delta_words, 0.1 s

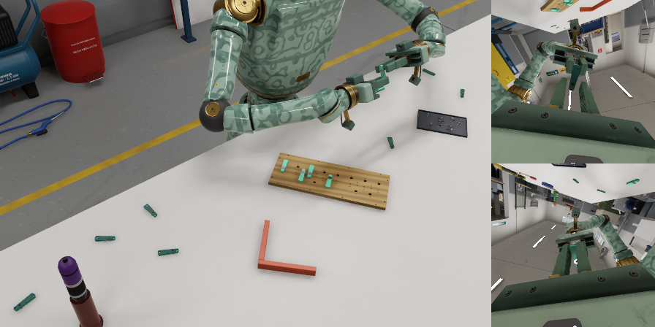R 380 756 1147, 81 3 59, -53 49 69, 13. L 388 728 1171, -79 0 -61, 53 -49 -69, 24. Base. Camera 1704, 0 68 73, 100 -1 0

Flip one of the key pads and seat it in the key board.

R left 2 near 2 tipleft 1 close 4 L right 2 down 1 away 2 tipaway 0 B500500500
